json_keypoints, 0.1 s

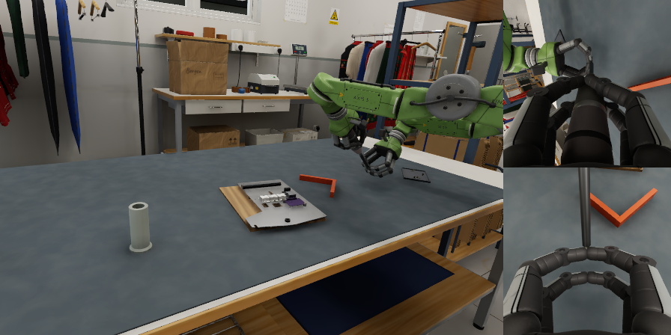R 558 66 58, -1 70 -72, 100 1 0, 0, tips 18 -5 130, 18 6 130, -18 6 130, -18 -6 130. L 556 174 179, 9 -74 -67, -1 67 -74, 0, tips 22 4 141, 18 -9 143, -18 -9 143, -18 17 145. Base. Camera -129 990 404, 81 -50 -31, -51 -86 6
{"right": {"points": [559.1, -17.6, 143.7, 548.1, 66.1, 57.8, 568.1, 66.4, 57.8], "thumb": [18.2, -5.4, 129.7], "index": [18.4, 5.7, 129.9], "middle": [-18.4, 5.9, 130.4], "ring": [-18.4, -5.9, 130.5]}, "left": {"points": [544.2, 262.2, 259.0, 555.4, 180.5, 171.3, 555.6, 167.0, 186.1], "thumb": [22.0, 3.7, 141.3], "index": [18.4, -9.5, 143.5], "middle": [-18.4, -8.6, 143.3], "ring": [-18.4, 17.1, 145.2]}, "base": [0.0, 0.0, 0.000]}

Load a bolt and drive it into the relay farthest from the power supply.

{"right": {"points": [559.5, -16.5, 144.9, 548.6, 67.2, 59.0, 568.6, 67.4, 59.1], "thumb": [18.2, -3.6, 128.7], "index": [18.4, 1.7, 127.0], "middle": [-18.4, 0.8, 127.9], "ring": [-18.4, -0.7, 128.1]}, "left": {"points": [544.0, 262.1, 259.7, 555.2, 180.4, 171.9, 555.4, 167.0, 186.7], "thumb": [18.1, -3.3, 136.5], "index": [18.4, 12.4, 131.0], "middle": [-18.4, 11.9, 130.9], "ring": [-18.4, -11.1, 130.9]}, "base": [0.0, 0.1, 0.000]}
